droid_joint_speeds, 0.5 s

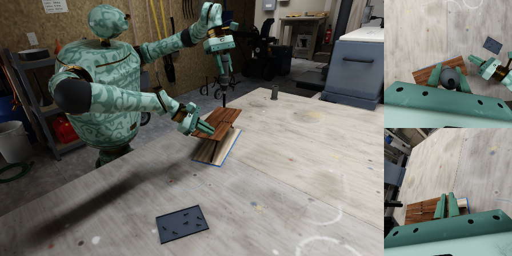R joints 118 44 -122 119 45 -52 -45, 592 -135 177, 73 30 -61, -2 -89 -46, 6. L joints 117 12 -77 68 124 -107 52, 620 10 368, 31 -25 -92, -64 -77 0, 31. Torso joints 247. Base. Camera 782 -847 601, -30 82 -48, 95 31 -6

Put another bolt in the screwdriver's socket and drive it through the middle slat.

[0.04, 0.14, 0.04, -0.07, 0.66, -0.41, 0.76, 0.92, 0.02, -0.01, 0.00, -0.02, 0.02, -0.01, 0.00, 1.00, -0.004, 0.000, 0.000, 0.000]
